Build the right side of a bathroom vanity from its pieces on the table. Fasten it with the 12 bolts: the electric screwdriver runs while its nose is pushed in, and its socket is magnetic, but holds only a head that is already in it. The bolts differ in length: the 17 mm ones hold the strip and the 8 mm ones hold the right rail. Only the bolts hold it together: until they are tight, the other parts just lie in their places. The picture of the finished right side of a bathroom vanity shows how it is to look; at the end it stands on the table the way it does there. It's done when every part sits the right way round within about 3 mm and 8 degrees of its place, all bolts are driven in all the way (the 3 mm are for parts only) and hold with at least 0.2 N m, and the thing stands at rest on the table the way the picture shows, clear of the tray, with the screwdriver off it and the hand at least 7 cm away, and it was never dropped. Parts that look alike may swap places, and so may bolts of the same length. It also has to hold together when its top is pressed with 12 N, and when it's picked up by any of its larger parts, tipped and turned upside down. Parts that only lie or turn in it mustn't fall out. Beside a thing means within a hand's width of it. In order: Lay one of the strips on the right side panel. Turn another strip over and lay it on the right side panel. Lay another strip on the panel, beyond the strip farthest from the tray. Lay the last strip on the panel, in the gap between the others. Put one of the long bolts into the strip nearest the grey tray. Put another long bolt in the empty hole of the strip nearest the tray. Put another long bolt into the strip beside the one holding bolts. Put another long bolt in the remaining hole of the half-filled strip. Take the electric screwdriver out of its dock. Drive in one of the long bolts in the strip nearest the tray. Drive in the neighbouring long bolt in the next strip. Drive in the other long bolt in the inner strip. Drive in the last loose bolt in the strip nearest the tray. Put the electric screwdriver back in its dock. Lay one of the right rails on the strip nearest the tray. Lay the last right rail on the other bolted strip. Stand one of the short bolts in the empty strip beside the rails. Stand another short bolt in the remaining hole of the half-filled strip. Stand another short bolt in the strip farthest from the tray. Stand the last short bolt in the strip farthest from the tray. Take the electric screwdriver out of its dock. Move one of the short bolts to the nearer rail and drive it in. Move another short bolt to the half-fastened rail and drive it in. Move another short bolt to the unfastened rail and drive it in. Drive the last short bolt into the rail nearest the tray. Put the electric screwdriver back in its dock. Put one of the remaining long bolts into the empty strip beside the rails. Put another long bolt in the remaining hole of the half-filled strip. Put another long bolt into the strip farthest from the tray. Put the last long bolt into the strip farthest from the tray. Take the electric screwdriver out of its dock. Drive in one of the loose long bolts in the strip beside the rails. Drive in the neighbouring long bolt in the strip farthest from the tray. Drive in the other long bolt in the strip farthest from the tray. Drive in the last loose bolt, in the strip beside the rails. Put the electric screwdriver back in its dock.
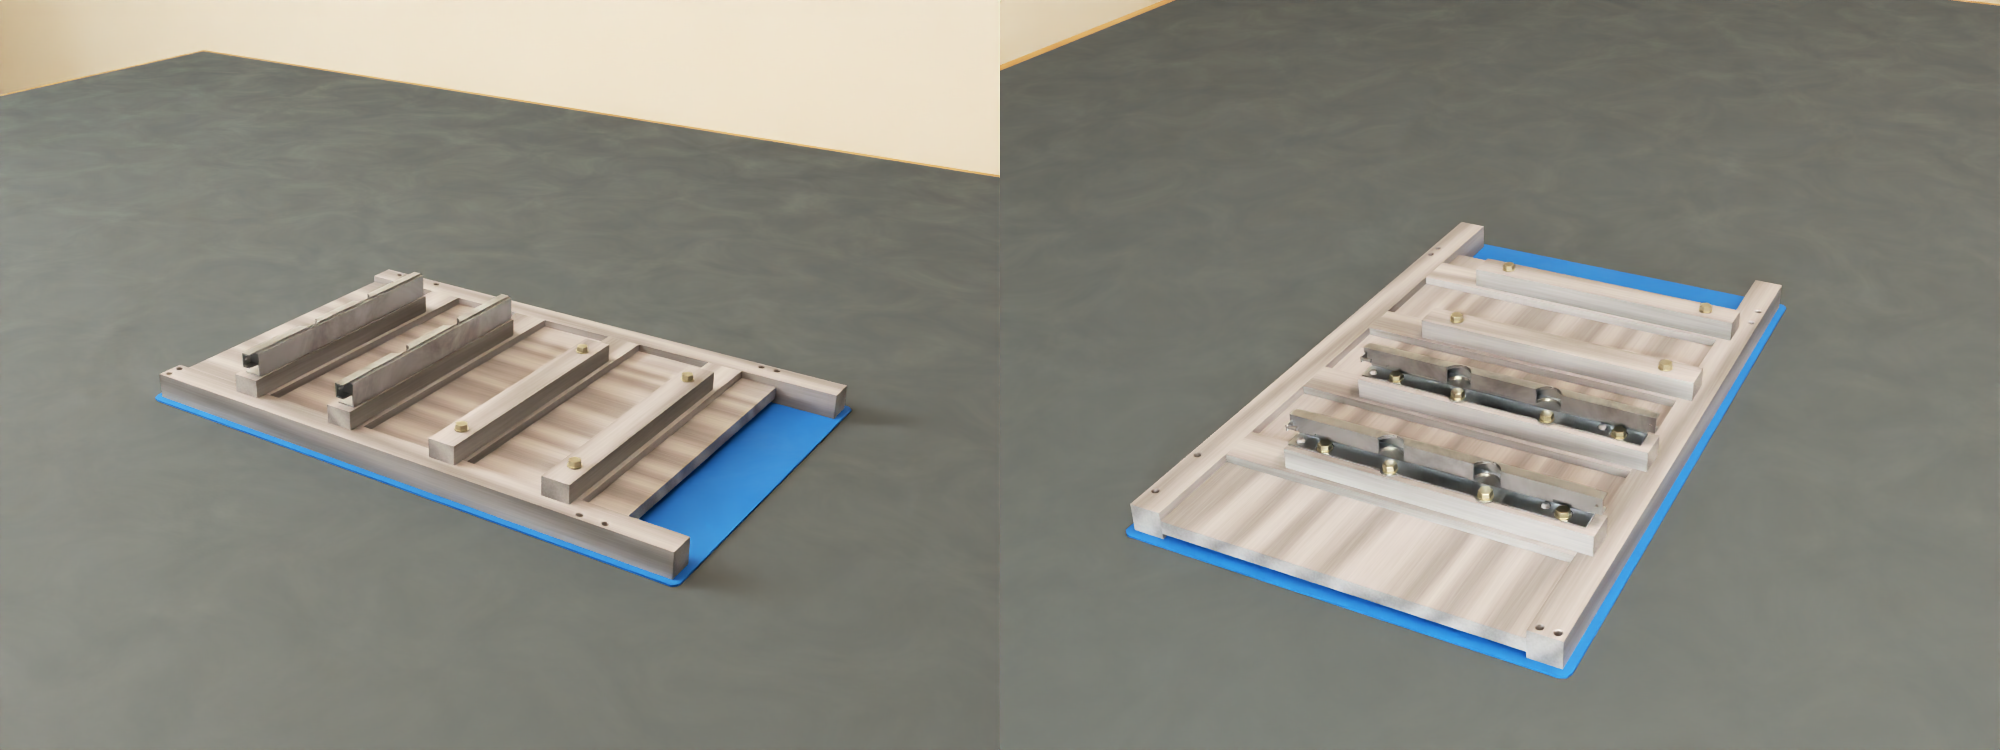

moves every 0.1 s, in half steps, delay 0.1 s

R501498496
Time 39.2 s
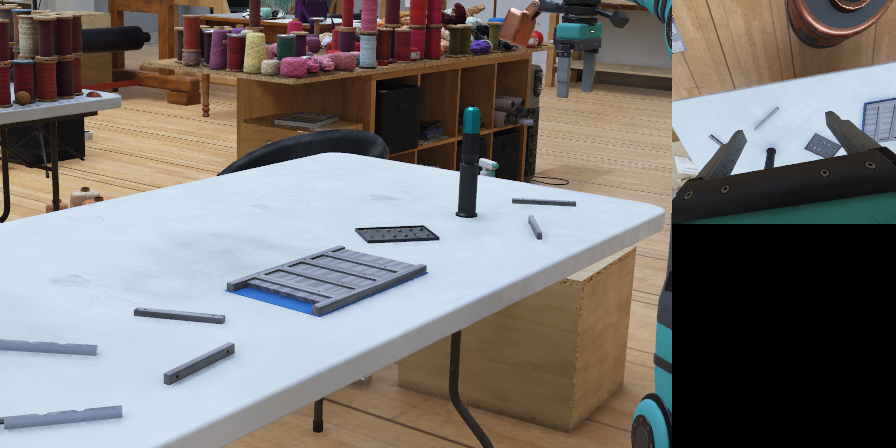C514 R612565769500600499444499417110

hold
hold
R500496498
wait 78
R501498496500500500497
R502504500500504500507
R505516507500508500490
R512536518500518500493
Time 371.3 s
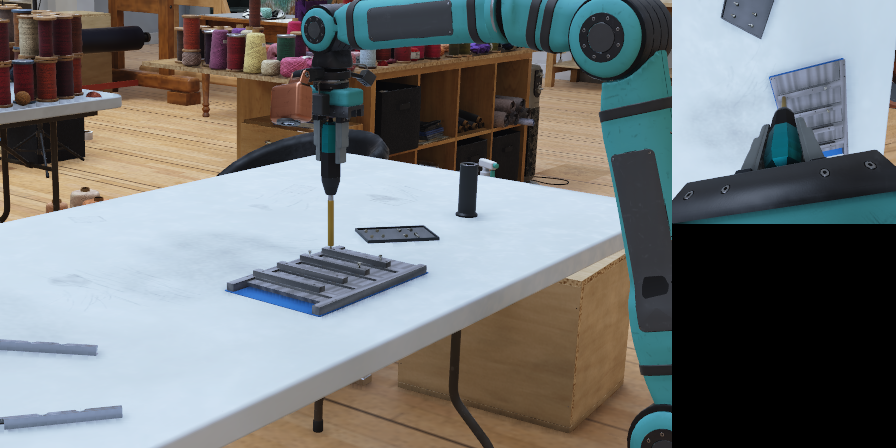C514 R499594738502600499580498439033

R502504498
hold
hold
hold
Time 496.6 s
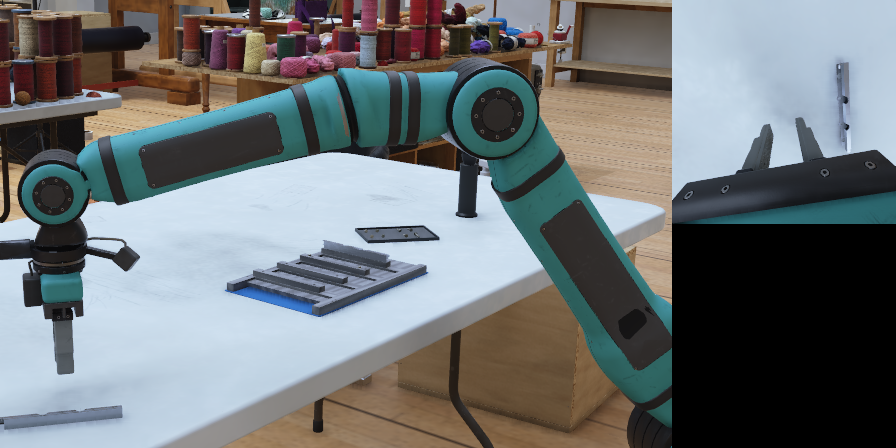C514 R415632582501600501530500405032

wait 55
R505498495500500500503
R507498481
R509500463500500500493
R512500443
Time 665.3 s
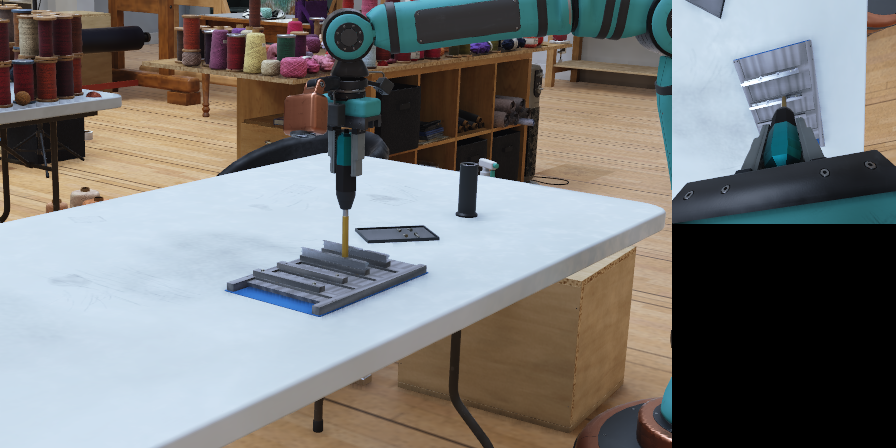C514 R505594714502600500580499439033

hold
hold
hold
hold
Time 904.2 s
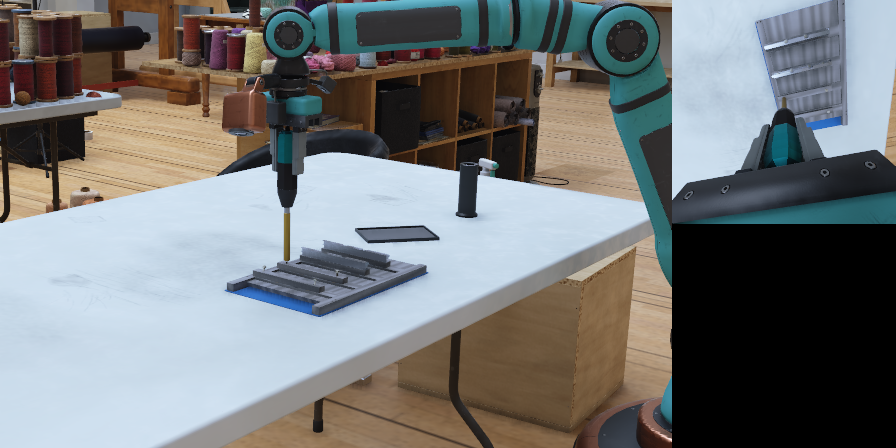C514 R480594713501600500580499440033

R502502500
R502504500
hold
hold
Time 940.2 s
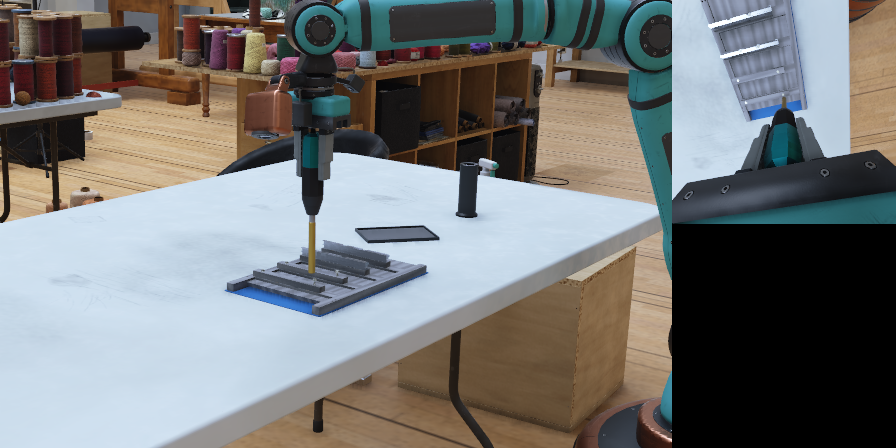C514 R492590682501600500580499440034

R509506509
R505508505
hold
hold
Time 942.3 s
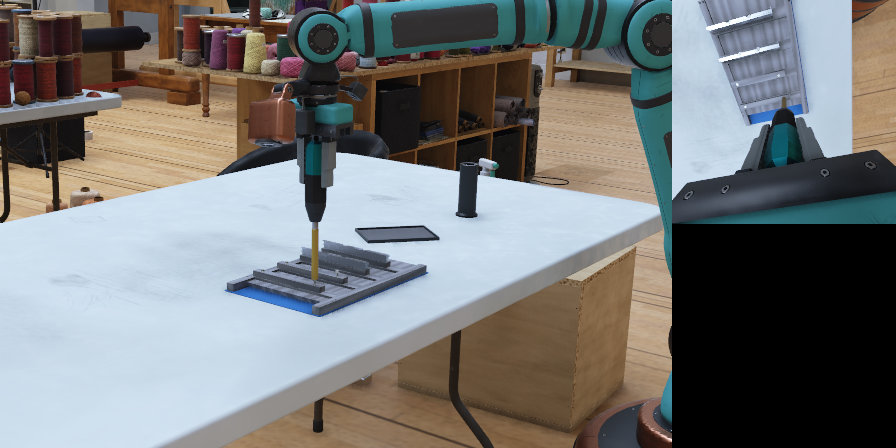C514 R493593684501600500580499440034

R502502500
hold
hold
hold
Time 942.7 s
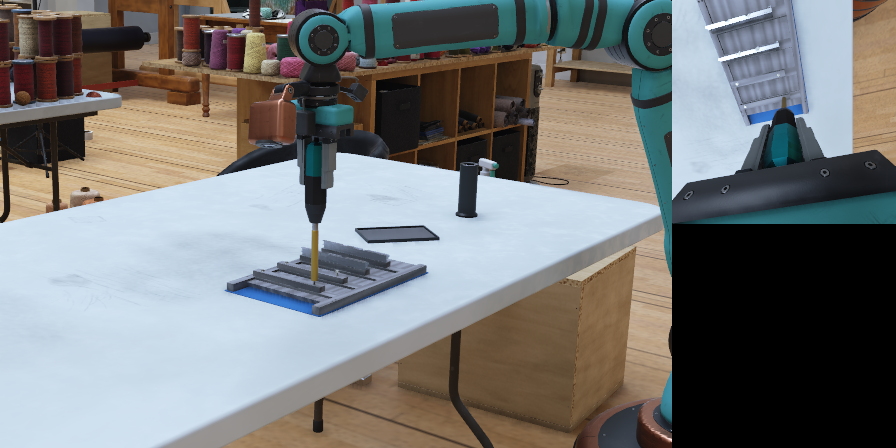C514 R493593684501600500580499440034

R502500500
hold
R502502500
hold
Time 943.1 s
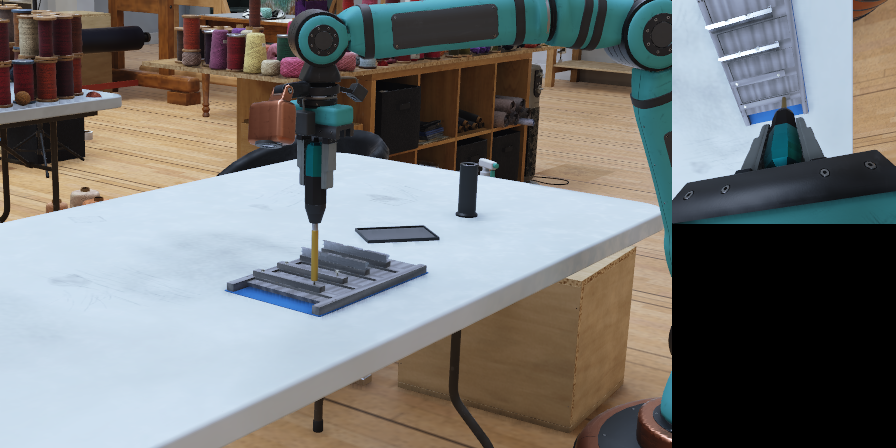C514 R493593684501600500580499440034

hold
hold
R502502500
hold
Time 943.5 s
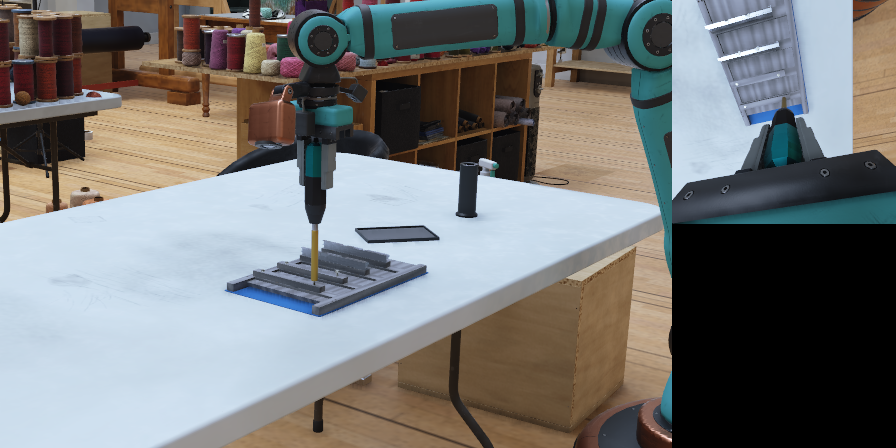C514 R493594684501600500580499440034

hold
hold
hold
hold
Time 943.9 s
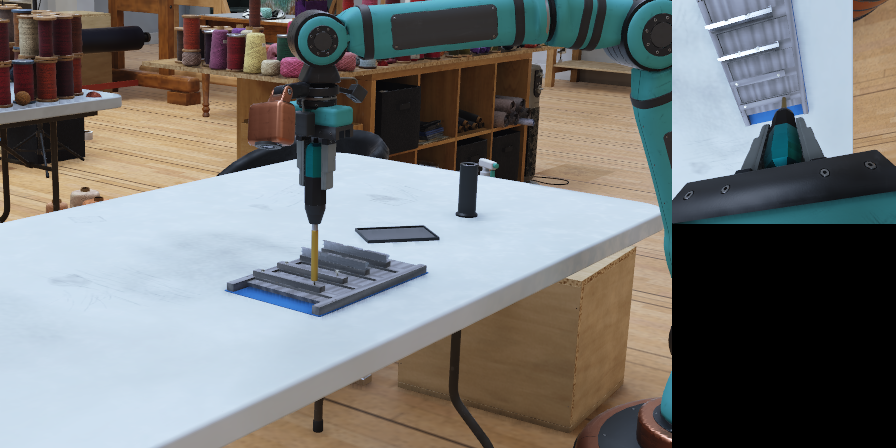C514 R493594684501600500580499440034

R504502501
hold
hold
R502502500
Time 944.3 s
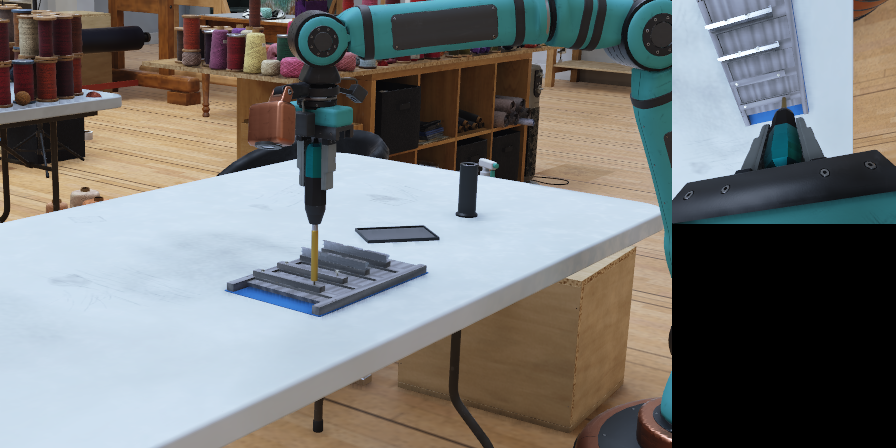C514 R493594684501600500580499440034

hold
R502504500
hold
hold
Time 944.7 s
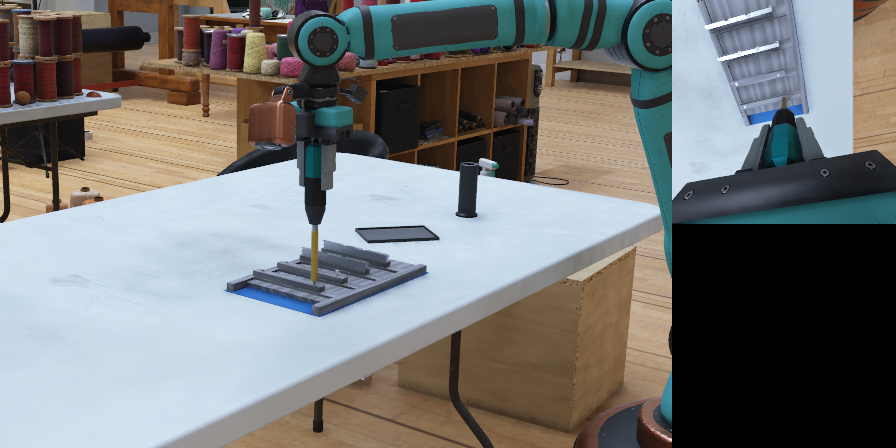C514 R493594684501600500580499440034

hold
hold
hold
hold
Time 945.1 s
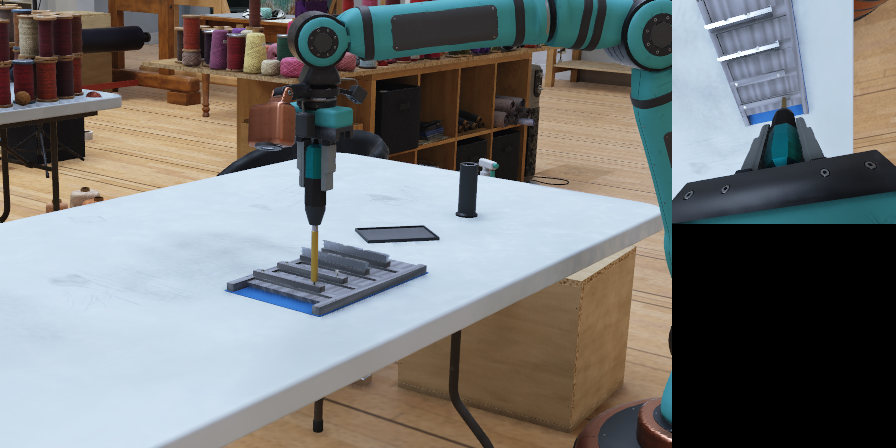C514 R493594684501600500580499440034

hold
R502504500
hold
hold
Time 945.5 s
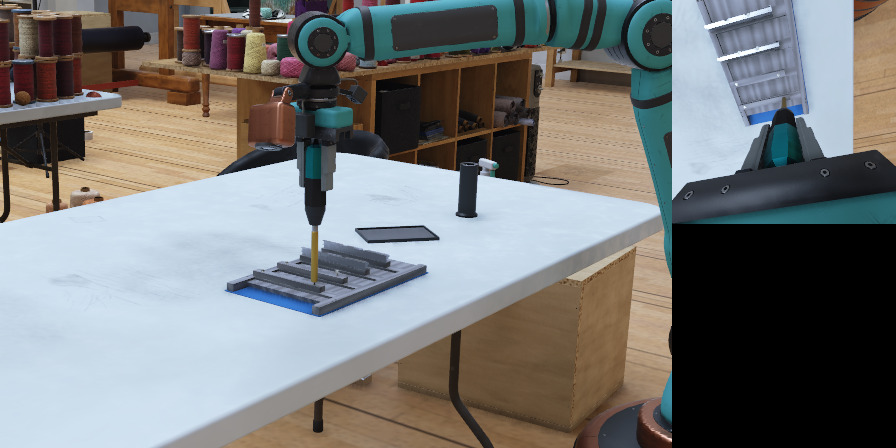C514 R493594684501600500580499440034

hold
hold
hold
hold
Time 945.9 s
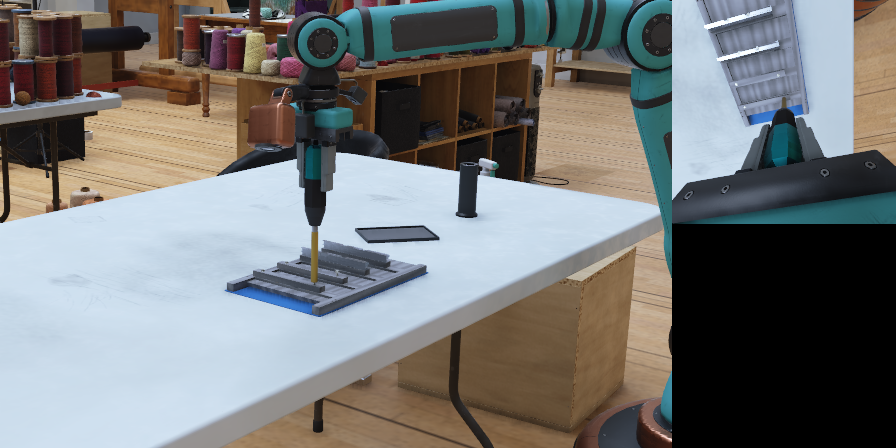C514 R493594684501600500580499440034

R504502501
hold
hold
R502504500
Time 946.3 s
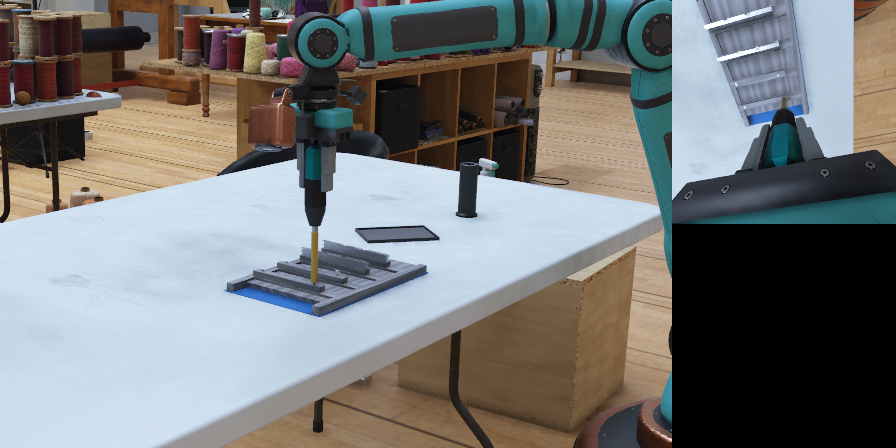C514 R493595684501600500580499440034

hold
hold
hold
hold
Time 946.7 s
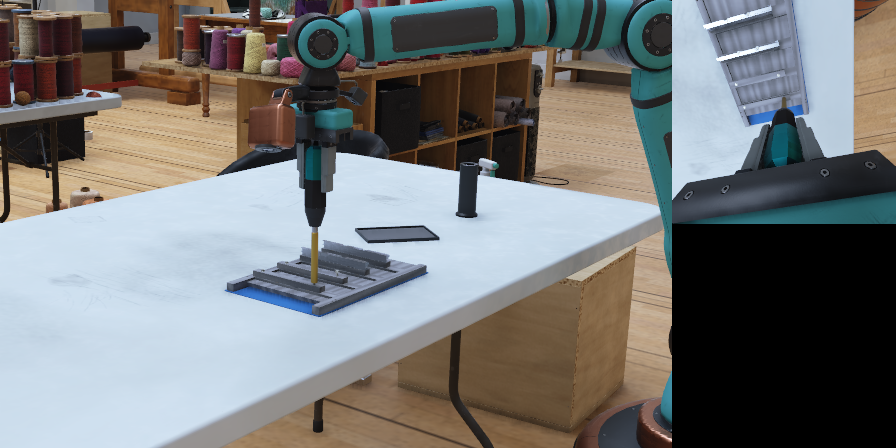C514 R493595684501600500580499440034

hold
R504502501
hold
hold
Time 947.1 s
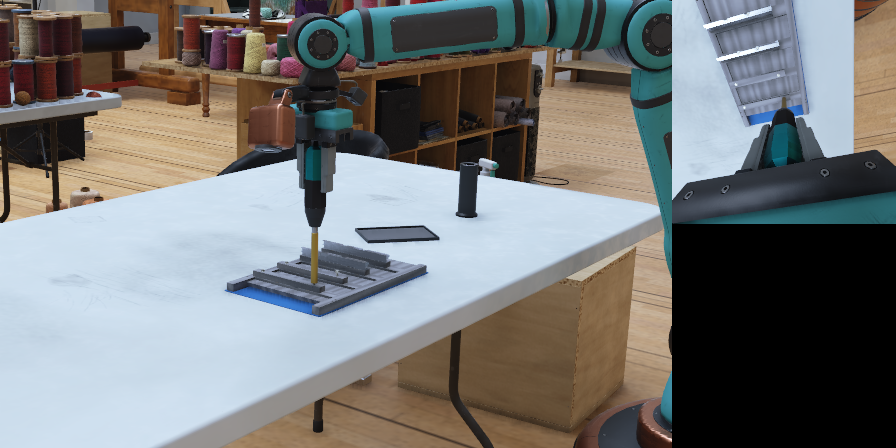C514 R493595684501600500580499440034

R502504500
hold
hold
hold
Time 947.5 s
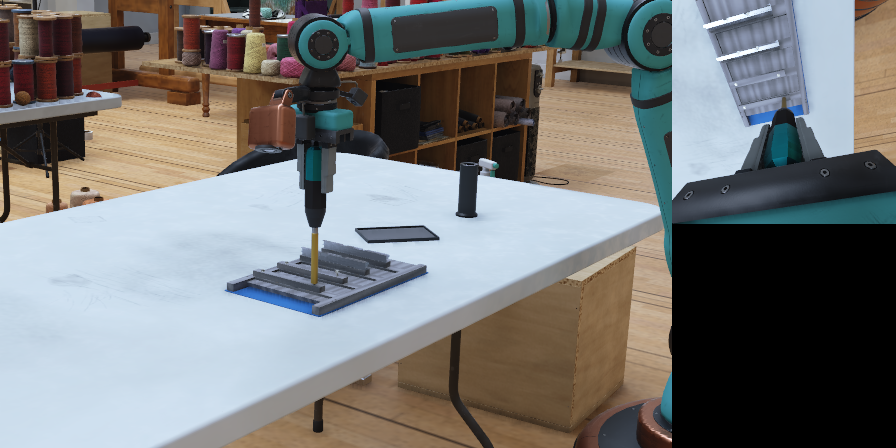C514 R493595684501600500580499440034

hold
hold
R504502501
hold
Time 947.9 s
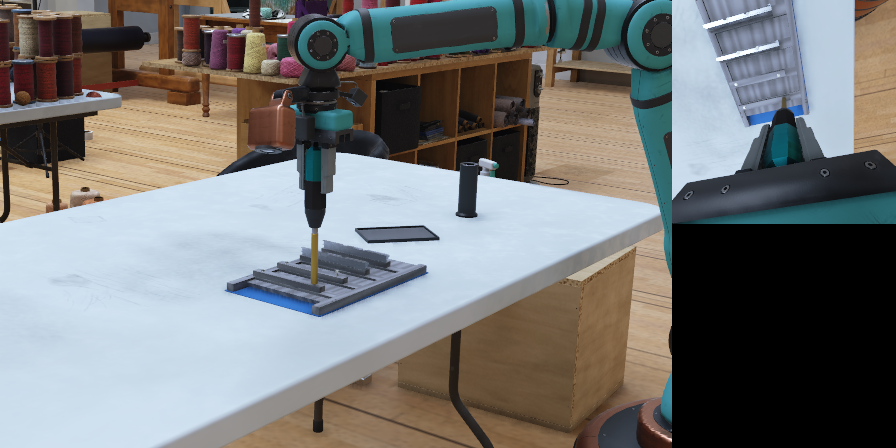C514 R493595684501600500580499440034

R504504501
hold
hold
hold
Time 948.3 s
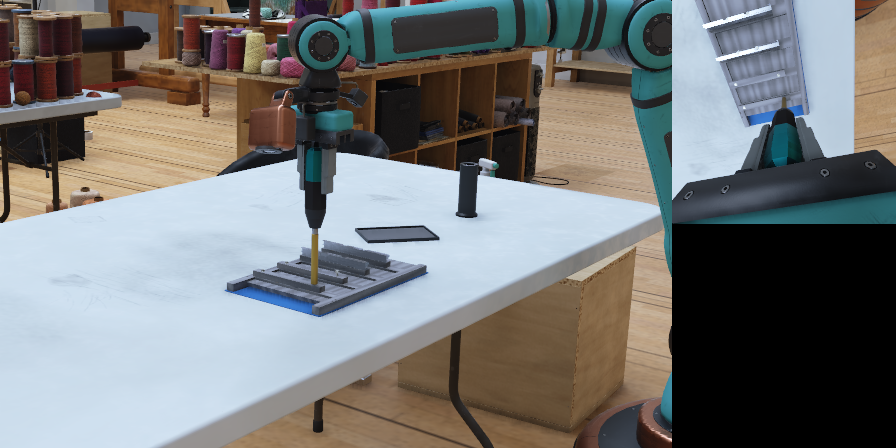C514 R493595684501600500580500440034

hold
R502502500
hold
hold
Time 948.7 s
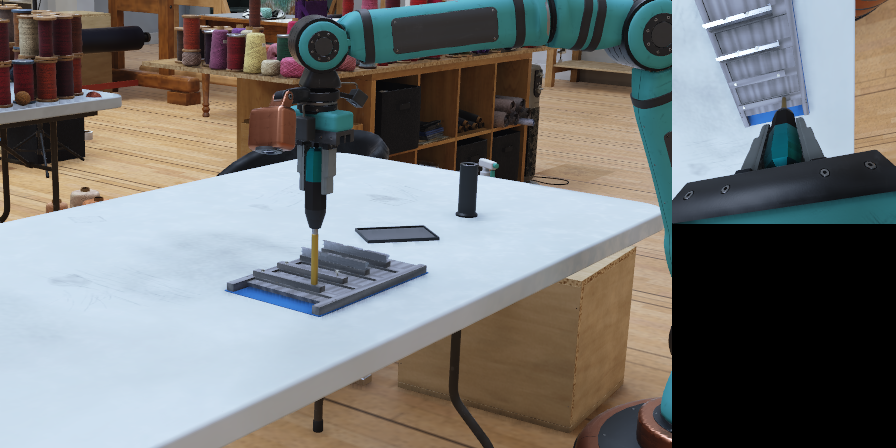C514 R493596684501600500580499440034

hold
hold
hold
hold
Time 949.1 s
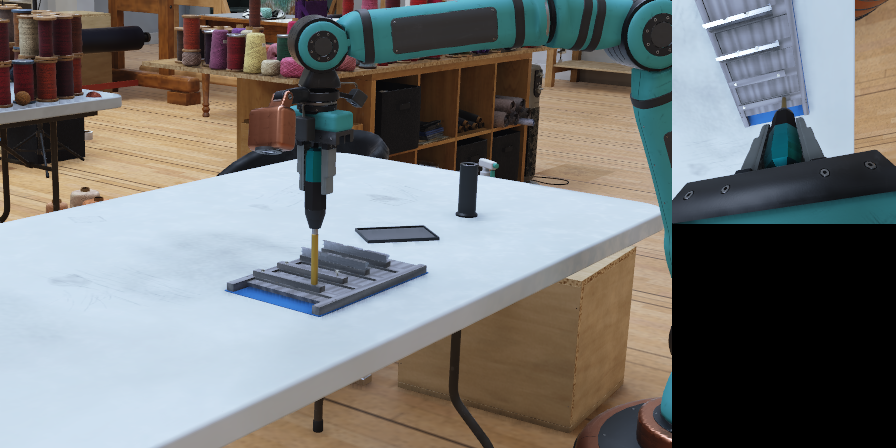C514 R493596684501600500580499440034

hold
R502500500
R504498501
R504494501
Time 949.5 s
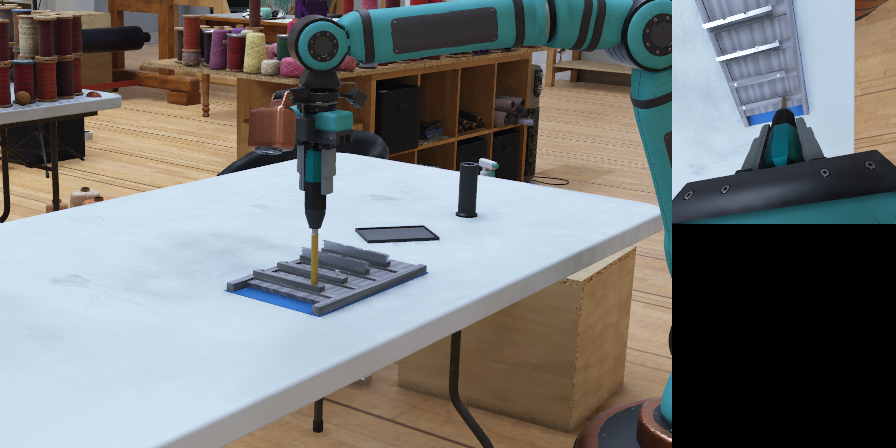C514 R493596684501600500580499440034

R504492501
hold
hold
hold
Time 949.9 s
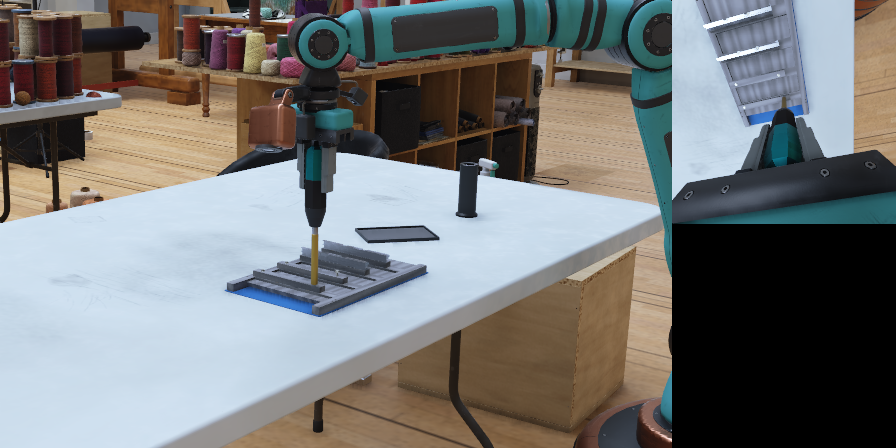C514 R493595684501600500580499440034

hold
hold
hold
hold
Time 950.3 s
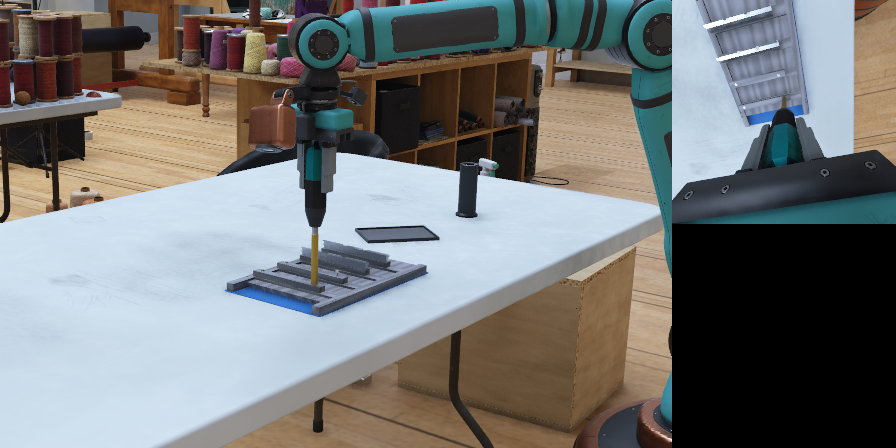C514 R493595684501600500580500440034

hold
hold
hold
hold
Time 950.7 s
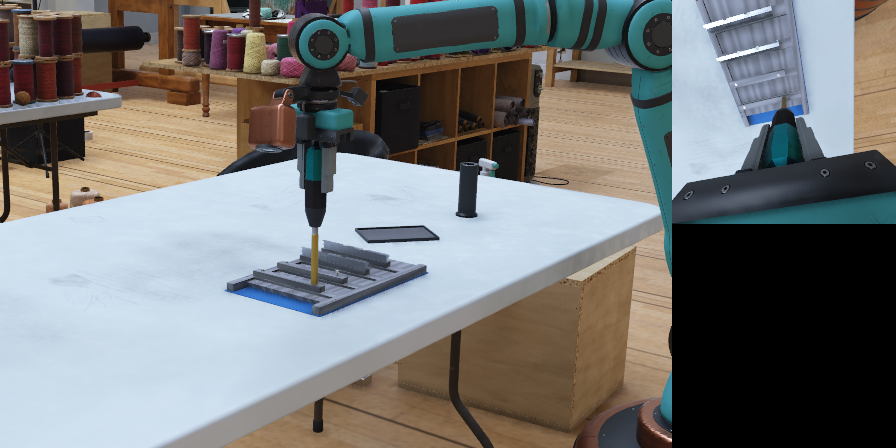C514 R493595684501600500580500440034

hold
hold
hold
hold
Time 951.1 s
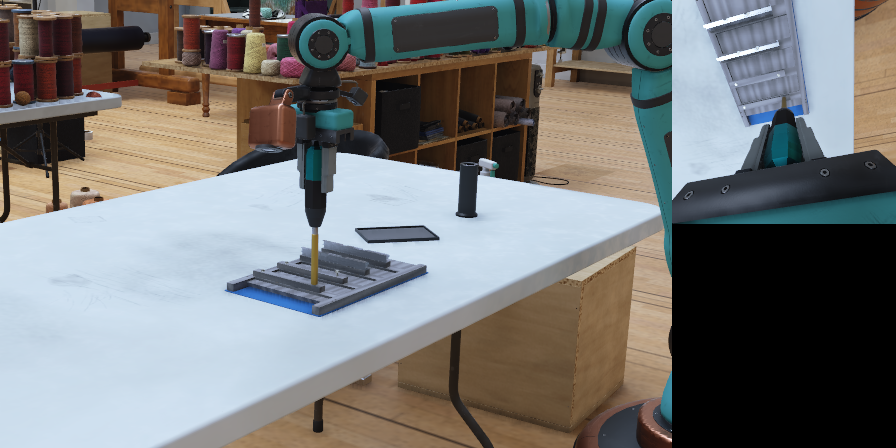C514 R493595684501600500580500440034

R502496500500498500500
R502496500500494500500
R502492500
R502488500
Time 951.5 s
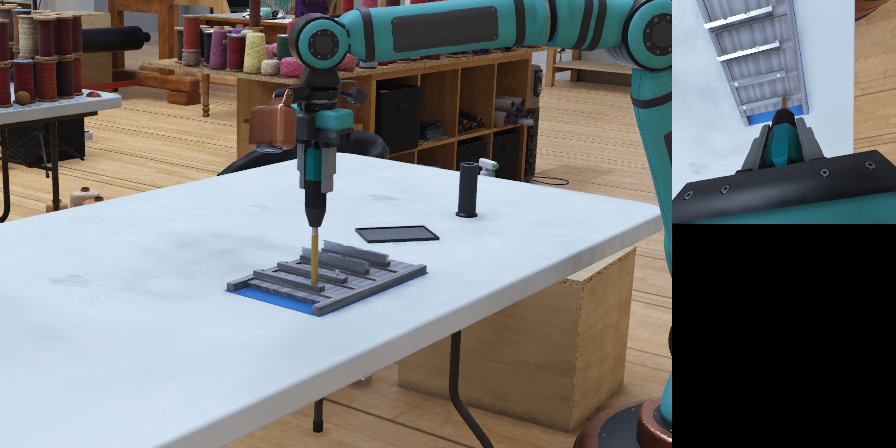C514 R493595684501600500581499441034

R502482500500498500500
R504478501
R504480501
hold
